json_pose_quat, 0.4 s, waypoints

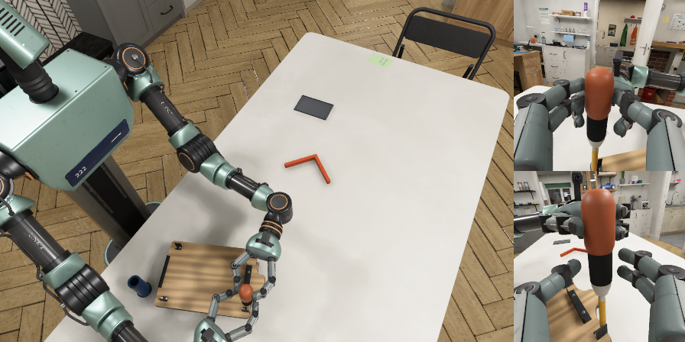R 665 -117 214, 18 98 -2, 98 -18 -2, 44, tips 0 -31 145, 12 30 147, -12 30 146. L 668 -101 260, 15 -99 0, -99 -15 4, 27, tips 0 22 144, 12 -23 146, -12 -23 146. Base. Camera 833 -250 1088, -32 46 -83, 86 51 -5
{"right": {"position": [0.665, -0.117, 0.214], "rotation": [0.451, -0.554, -0.452, -0.534], "gripper": 0.044, "thumb": [0.000, -0.031, 0.145], "index": [0.012, 0.030, 0.147], "middle": [-0.012, 0.030, 0.146]}, "left": {"position": [0.668, -0.101, 0.260], "rotation": [0.472, 0.545, -0.449, 0.528], "gripper": 0.027, "thumb": [0.000, 0.022, 0.144], "index": [0.012, -0.023, 0.146], "middle": [-0.012, -0.023, 0.146]}, "base": [0.000, 0.000, 0.000]}

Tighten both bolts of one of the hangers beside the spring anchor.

{"right": {"position": [0.665, -0.117, 0.210], "rotation": [0.450, -0.554, -0.452, -0.535], "gripper": 0.042, "thumb": [0.000, -0.029, 0.145], "index": [0.012, 0.027, 0.147], "middle": [-0.012, 0.027, 0.146]}, "left": {"position": [0.667, -0.103, 0.256], "rotation": [0.471, 0.545, -0.449, 0.529], "gripper": 0.012, "thumb": [0.000, -0.010, 0.129], "index": [0.012, 0.003, 0.135], "middle": [-0.012, 0.003, 0.135]}}
